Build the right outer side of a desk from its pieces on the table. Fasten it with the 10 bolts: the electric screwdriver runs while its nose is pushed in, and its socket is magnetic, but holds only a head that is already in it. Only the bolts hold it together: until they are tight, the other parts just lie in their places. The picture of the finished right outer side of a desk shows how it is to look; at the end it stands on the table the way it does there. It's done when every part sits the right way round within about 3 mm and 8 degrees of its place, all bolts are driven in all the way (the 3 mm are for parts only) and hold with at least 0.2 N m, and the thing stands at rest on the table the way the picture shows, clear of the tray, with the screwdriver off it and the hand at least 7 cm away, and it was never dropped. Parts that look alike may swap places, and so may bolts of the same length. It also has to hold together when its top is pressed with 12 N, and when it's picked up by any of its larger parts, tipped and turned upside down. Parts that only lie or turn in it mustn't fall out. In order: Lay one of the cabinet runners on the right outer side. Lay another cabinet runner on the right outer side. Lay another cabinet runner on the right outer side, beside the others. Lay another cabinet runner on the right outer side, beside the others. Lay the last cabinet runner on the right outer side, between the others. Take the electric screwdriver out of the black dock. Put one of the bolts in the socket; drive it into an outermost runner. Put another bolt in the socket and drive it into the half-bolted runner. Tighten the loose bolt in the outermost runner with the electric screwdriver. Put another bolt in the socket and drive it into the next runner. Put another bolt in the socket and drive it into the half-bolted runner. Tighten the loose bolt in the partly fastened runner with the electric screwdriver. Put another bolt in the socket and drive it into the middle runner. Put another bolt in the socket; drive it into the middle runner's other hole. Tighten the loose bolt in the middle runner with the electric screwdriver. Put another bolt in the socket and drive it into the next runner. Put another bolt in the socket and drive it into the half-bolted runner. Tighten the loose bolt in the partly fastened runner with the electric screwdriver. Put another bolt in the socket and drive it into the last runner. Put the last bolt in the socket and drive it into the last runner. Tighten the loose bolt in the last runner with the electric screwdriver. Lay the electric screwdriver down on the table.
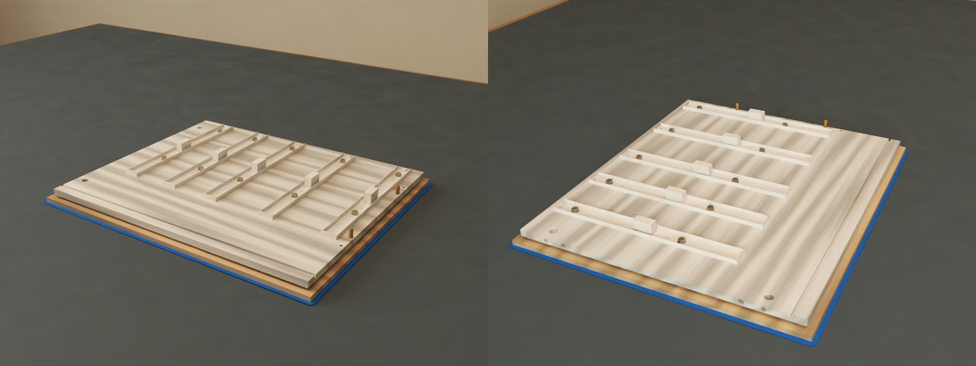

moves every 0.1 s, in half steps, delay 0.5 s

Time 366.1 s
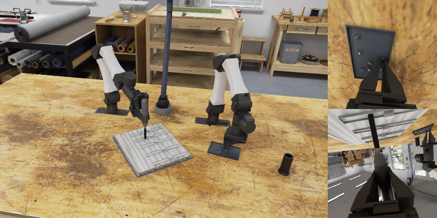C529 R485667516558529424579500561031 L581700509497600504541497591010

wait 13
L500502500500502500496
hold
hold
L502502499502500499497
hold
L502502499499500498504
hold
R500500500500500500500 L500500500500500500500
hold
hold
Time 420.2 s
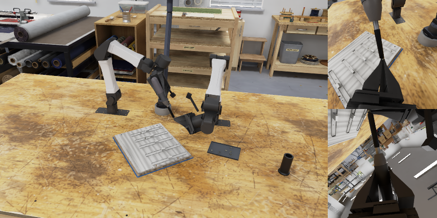C529 R504644529503517401588453495031 L518672526417548530545524586003

R509490499499498488500
R509488499 L496494498505496504500
R510490500499498491500 L499494498514490500500
R509490499 L500494500525486494500
R509488499 L500494500531484493500
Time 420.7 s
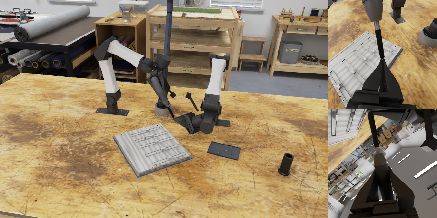C529 R504644529503517401588453495031 L518672526418548530545524586003

R509488499498500490500 L501494502531484493500
L500494503531482493500
R508488497494494492500 L500494503527486493500
R508484497487482495500 L498494501
R509482499479468498500 L497492502508496501500
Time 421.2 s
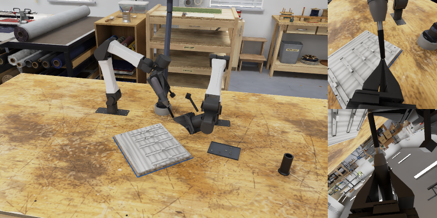C529 R504644529504517402588453495031 L518672526418548530542516590003

R510478500474462498500
R511476502473460499500
R508476501474460498500
R507476503473460497500
R508474504473462497500
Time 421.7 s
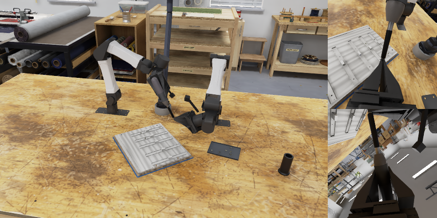C529 R504644529507514401589453500031 L519672526418548531532493594003

R506474505472462498500
R505472504472462498500
R503472505472462498500
R503472505470462499500
R502474506471462501500
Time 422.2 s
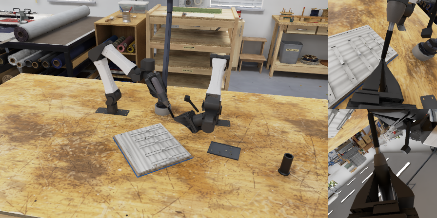C529 R506643529538498407585462535031 L519672526418548531531492595003

R502474506471462501500
R501476504471462501500
R501478504471464501500
R501478504476474500500
R500478503492498496500 L498492501
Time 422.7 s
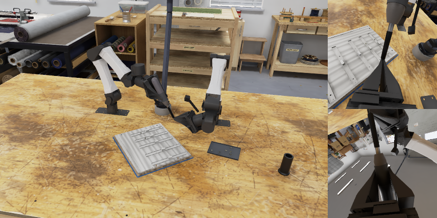C529 R507643530564486425571475565031 L519672526418548531531493595002

R499478498508520490500
R499480496515534487500
R499480496519538485500
R498480497519536485500
R499476498513530484500
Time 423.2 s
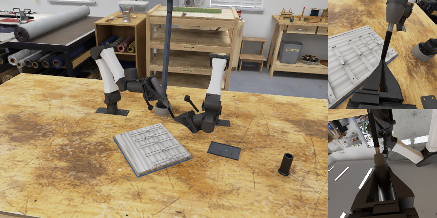C529 R507642531584479449550491586031 L519672526418548531531493595002

R499468498500514486500 L498496501501500502500
R497458500490500485500 L498500501500500500500
R498448501486496483500 L500506500498500497500
R498444501486498480500 L503510500
L504510502499502496500
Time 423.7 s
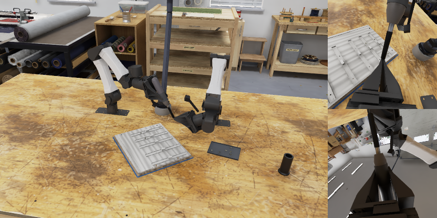C529 R507642530568485428568478570031 L519672526418548531531492595002

R498444501
hold
hold
hold
hold
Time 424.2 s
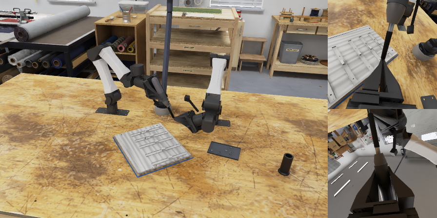C529 R506642530564486425572475565031 L519672526418548530531493595003

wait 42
L503508500499500496507
hold
hold
hold
hold
L504506499
R497454500490500485500 L509508499499502496500
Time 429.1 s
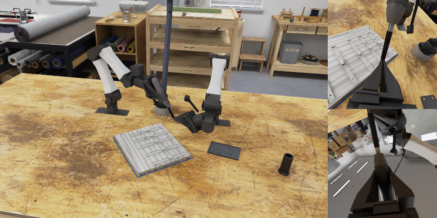C529 R506642530564485425571475566031 L519672526418548531531493595009

R499456498492500489500 L512514496497502492500
R503466498494498495500 L515520494495502489500
R509478496496496505500 L515524494495500486500
R513490494498492514500 L517526496495500486500
R518498490500490524500 L513524498495500486500
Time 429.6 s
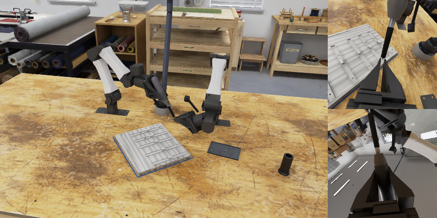C529 R506641530564484425571475566031 L519673526419549531531492595009

R522506487505488531500 L509520499495500486500
R525510483507486534500 L506514498
R525512480510482535500 L503506498
R525514480510482532500
R525516483511482529500
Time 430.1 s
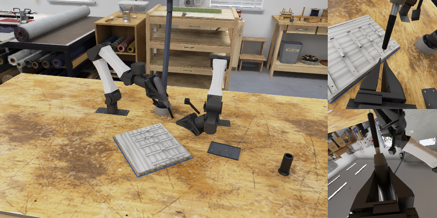C529 R508643529568493427571482568031 L522678525424558529531493595009

R523520484509486523500
R522522487506488515500
R521516488503490508500
R520508491498494501500
R518496490495498496500
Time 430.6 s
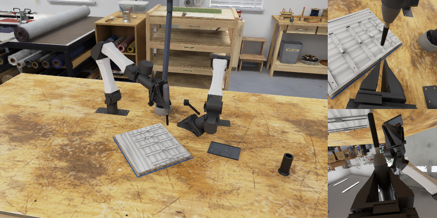C529 R512653526573527438565497576031 L523680525426561529531493595009

R515490490
hold
hold
hold
hold
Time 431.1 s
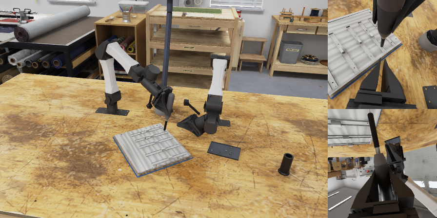C529 R514663526572544447559500581031 L523680525426561529531493595009

hold
hold
hold
hold
hold
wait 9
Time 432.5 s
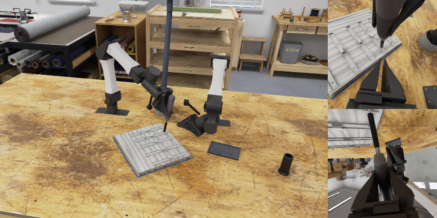C529 R514664526572545447559500580031 L523680525426561529531493595009

hold
hold
hold
hold
hold
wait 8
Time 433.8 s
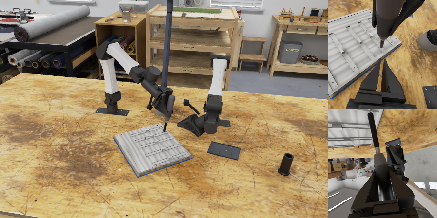C529 R514664526572545447559500580031 L523680525426561529531493595009

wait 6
R513476491
R515478494
R517480496493500490500
R515480494
R513478491
R512480489
R512480489
hold
